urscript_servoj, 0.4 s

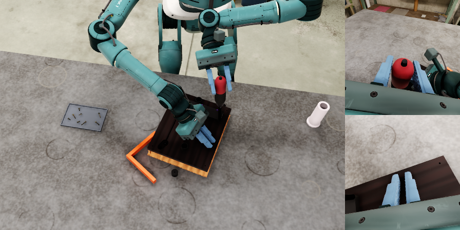R joints 85 32 -96 78 -82 37 -14, 628 -62 826, 41 57 -71, 81 -58 0, 11. L joints 105 7 -96 99 -141 92 86, 555 -34 1012, 90 8 -42, 0 -98 -20, 36. Torso joints 274. Base. Camera 1154 -239 1830, -54 6 -84, 10 100 0
servoj([1.4858, 0.5653, -1.6778, 1.3528, -1.4374, 0.6376, -0.2502]) # right
rq_move(229) # right
servoj([1.8311, 0.1227, -1.6735, 1.7328, -2.4634, 1.6075, 1.4930]) # left
rq_move(172) # left
set_torso([0.274])
set_base([0.000, 0.000, 0.0000])

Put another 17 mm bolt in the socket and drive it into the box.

servoj([1.4691, 0.5584, -1.6819, 1.3402, -1.4398, 0.6292, -0.2587]) # right
servoj([1.8281, 0.1338, -1.6607, 1.7334, -2.4457, 1.6018, 1.4854]) # left
rq_move(232) # left
set_base([0.000, 0.000, -0.0002])
